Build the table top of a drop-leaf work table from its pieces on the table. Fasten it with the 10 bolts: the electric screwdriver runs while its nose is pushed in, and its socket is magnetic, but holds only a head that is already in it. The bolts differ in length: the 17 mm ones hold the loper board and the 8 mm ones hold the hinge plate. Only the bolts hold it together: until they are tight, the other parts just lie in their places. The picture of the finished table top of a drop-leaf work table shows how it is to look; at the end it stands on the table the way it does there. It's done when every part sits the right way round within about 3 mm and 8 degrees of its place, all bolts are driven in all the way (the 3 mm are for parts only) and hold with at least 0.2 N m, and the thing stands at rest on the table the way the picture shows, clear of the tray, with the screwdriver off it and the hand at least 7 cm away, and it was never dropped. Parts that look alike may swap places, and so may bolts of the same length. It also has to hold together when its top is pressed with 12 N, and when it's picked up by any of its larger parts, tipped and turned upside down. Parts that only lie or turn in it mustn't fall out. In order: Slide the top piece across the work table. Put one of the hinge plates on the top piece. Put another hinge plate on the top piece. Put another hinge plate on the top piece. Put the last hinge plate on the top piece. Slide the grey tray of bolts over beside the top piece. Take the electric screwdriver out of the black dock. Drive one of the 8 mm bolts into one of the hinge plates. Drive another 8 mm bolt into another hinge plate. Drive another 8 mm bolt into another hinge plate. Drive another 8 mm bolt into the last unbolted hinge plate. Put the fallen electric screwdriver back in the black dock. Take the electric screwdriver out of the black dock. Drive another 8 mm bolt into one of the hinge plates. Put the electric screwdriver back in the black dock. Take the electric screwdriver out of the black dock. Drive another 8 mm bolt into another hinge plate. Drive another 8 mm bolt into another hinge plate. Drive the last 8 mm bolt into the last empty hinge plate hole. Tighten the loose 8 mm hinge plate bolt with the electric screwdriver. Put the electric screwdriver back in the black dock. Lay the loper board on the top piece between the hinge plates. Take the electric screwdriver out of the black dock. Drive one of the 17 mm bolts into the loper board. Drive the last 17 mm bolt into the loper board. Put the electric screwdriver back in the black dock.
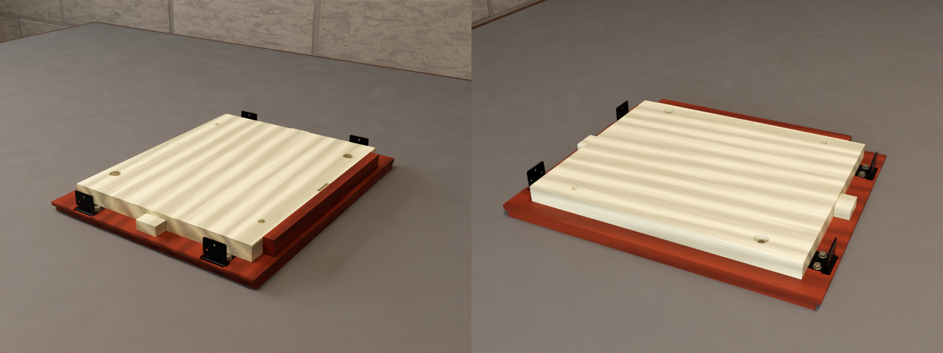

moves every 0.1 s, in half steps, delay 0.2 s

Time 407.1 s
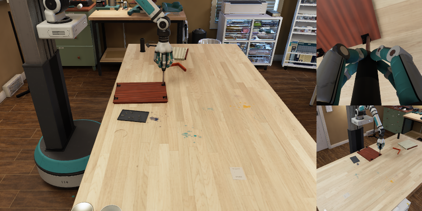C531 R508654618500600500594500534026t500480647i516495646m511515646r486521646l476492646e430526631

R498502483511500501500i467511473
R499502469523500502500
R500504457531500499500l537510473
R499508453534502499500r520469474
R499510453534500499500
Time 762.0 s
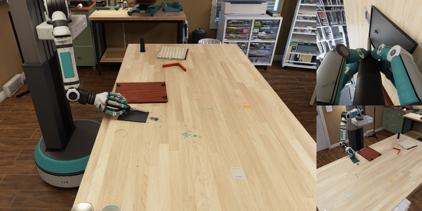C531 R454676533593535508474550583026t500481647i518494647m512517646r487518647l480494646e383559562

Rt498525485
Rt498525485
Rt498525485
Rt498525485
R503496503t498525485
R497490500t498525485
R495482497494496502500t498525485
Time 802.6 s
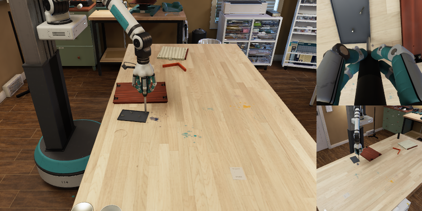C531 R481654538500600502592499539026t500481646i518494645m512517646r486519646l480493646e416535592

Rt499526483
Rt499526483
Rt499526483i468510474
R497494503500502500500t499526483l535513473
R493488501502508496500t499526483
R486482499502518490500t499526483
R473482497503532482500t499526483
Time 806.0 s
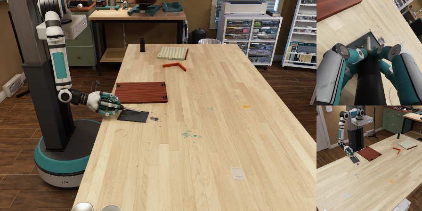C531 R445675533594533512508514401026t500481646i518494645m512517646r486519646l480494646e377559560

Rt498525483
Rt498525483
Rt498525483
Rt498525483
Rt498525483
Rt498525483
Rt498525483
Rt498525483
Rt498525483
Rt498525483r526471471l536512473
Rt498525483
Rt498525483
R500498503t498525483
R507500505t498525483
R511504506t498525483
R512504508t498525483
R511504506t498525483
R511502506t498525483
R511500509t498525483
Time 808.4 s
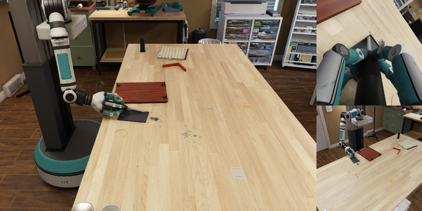C531 R451676535594532512508514401026t500481646i518494645m513517646r487519646l480494646e381560561

R507498502t498525484r525470471
R507498502t498525484
R507498502t498525484r525470472
R507498502t498525484
R507498502504500502500t498525484
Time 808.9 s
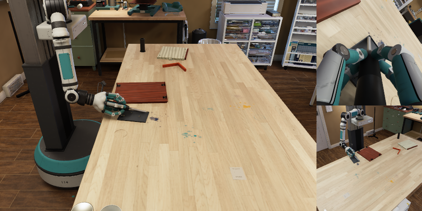C531 R453676534594533512507514401026t500481646i518494645m513517646r487519646l480494646e382561562

R504498502525508505500t498525484
R504498502546516507500t498525484
R504496502558518508500t498525484
R505496503560520508500t498525484r525470471
R503498503559520510500t498525484r524470472
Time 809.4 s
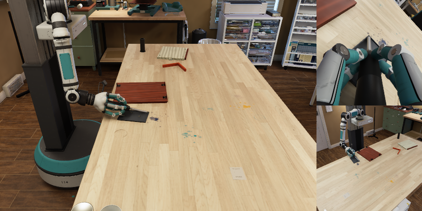C531 R454676534594533511500532405026t500481646i518494645m513517646r487519646l480494646e382561562

R503498503559520510500t498524484i469511475
R503498503559520510500t498525484r525470471
R503498503559520510500t498525484
R503498503559520510500t498525484
R503498503559520510500t498525484l535511473
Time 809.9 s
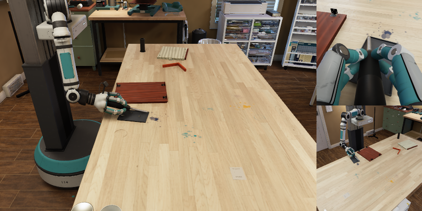C531 R454676534594533511480576438026t500481646i518494645m513517646r487519646l480494646e383560562

R503498503560520508500t498524484
R504500502560520508500t498524484
R504500502559520510500t498524484
R503498503559520510500t498524484
R501498502559520510500t498525484
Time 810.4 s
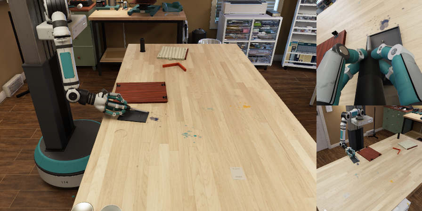C531 R454676533593534511467594492026t500481646i518494645m513517646r487519646l480494646e383560562

R503500500559520510500t498525484
R504500502559520510500t498525484
R503500503559520510500t498525484
R503500503559520510500t498525484
R503500503559520510500t498525484
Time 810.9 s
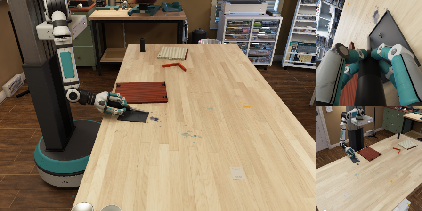C531 R454676533593535511464580549026t500481646i518494645m513517646r487519646l480494646e383560562

R503500503559520510500t498525484
R503500503556518509500t498525484
R504500505535510507500t498525484i469512476
R504498505513504502500t498525484r524470471
Rt498525484
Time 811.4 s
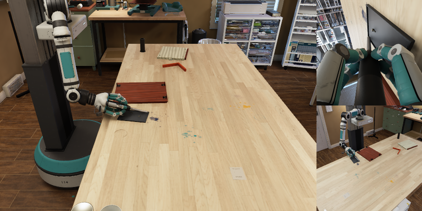C531 R454676533593536512473539588026t500481646i518494645m513517646r487519646l480494646e383560562

Rt498525484m473470469
Rt498525484
Rt498525484
R501494502t498525484
R496488498t498525484
R496480495493494504500t498524485
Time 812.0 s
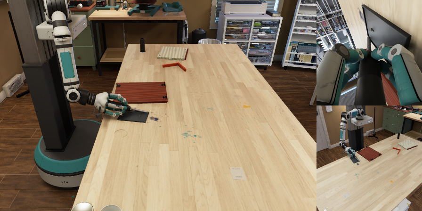C531 R454676533593536512475534591026t500481646i518494645m512517646r487518646l480493646e383560562

R498470494481490509500t498524484
R500462497466486516500t498524484
R506458500455480521500t498524484
R513456502449472523500t498524484
R517458504449468526500t498524484
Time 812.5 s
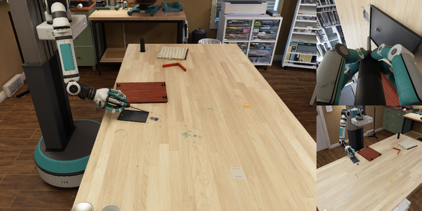C531 R454670532588546512464547581026t500481646i518494645m512517646r487519646l480494646e383551564

R518460505449466526500t498524484
R521460506451464526500t498524485r524470472
R522462507454460527500t498524485
R524464509457458527500t498524485
R525466507460456527500t498524485
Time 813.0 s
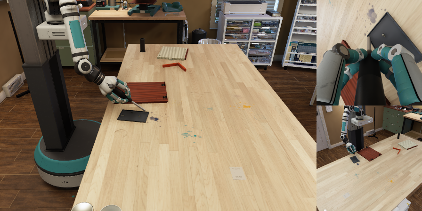C531 R459661533570571509432563537026t500481646i518494645m512517646r487519646l480494646e389531573

R528468508463454527500t498524485
R529472509465452530500t498524485
R531474508468450530500t498524485r525471472
R533476508471450528500t498524484l535512473
R532478509474448528500t498524484
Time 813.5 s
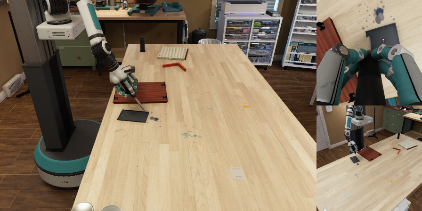C531 R466654534545589506413545480026t500481646i518494645m512518646r486518646l480493646e397522584

R530482511477446531500t498524485
R532484509481444533500t498524484
R532486509485448532500t498524485
R528490508488452526500t498524485m474469469
R522492507493460522500t498524485i469511476
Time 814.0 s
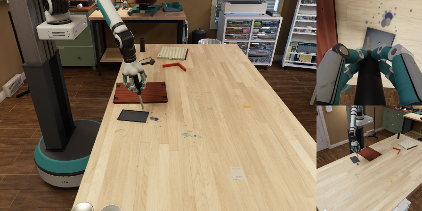C531 R475650536516599501428513432026t500481646i518494645m512517646r486519646l480493646e406524591

R515494505496472517500t498524485
R508494503497484508500t498524485
Rt498524484r525470471l535513473
Rt498524484
Rt498524485
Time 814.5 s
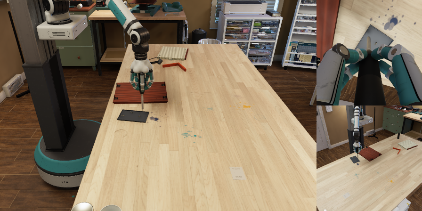C531 R479650537501600499448499415026t500481646i518494645m512517646r487519646l480493646e414530593

Rt498524485r525471472
Rt498524485
Rt498524485
Rt498524484r525470471
Rt498524484
Rt498524485
Rt498524485r525471472
Rt498524485
Rt498524485
Rt498524484r525470471
Rt498524484m474469468
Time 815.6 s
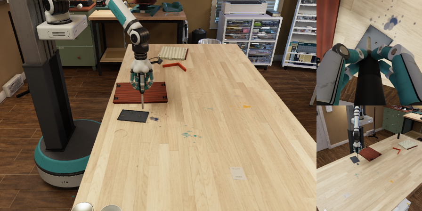C531 R479649537501600498448499414026t500481646i518494645m512517646r487519646l480494646e414530593

Rt498524485
Rt498524485r525471472
Rt498524485
Rt498524484r525470471
Rt498524485
Rt498524485
Rt498524485
Rt498524485
Rt498524485
R495488507t498524485
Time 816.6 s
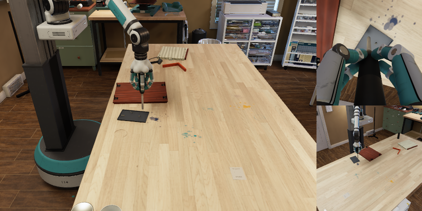C531 R479649537501600498448499414026t500481646i518494645m512517646r487519646l480494646e414530593

R488472513t498524485
R473460526t498524485
R453458544501500502500t498524485
R438468560501498502500t498524485
R430482566t498524485l535512473
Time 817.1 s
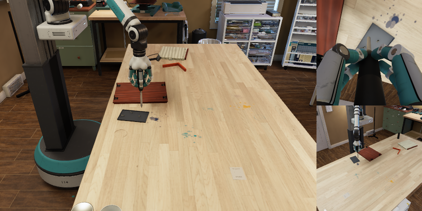C531 R476645540501600498448499414026t500481646i518494645m512517646r487519646l480494646e411524595

R427492569t498524485
R429494570t498524485
R430496572t498524485
R427496572501498502500t498524485
R429498567t498524485
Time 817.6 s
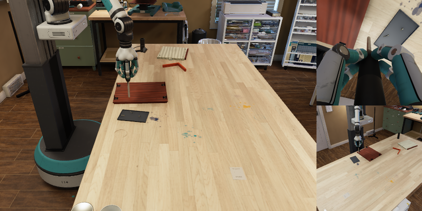C531 R458641557501600499449499414026t500481646i518494645m512517646r487519646l480494646e402507604

R435502562t498524485
R448510550501500502500t498524485
R467520532t498524485
R483522514t498524485
R493518504t498524485
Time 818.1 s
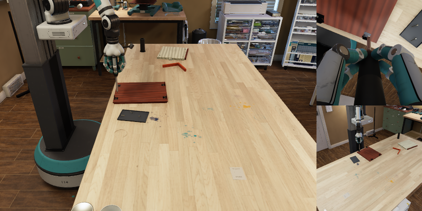C531 R441642574501600499450499414026t500481646i518494645m512517646r487519646l480494646e394497612

R497508500t498524485
Rt498524485
Rt498524485
Rt498524485
Rt498524485
